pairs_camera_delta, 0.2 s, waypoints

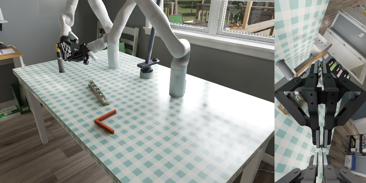R -476 -227 1372, 11 92 -39, -32 -34 -89, 8. L -431 -216 1349, -91 38 18, -32 -34 -89, 6. Camera 1339, -1 -90 -44

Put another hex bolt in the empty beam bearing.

R: position x=-8 y=-7 z=+16 rotation rx=+1.5 ry=-0.7 rz=+0.2 grip=+1 | L: position x=+18 y=-5 z=-5 rotation rx=-3.0 ry=+1.8 rz=-1.3 grip=-6
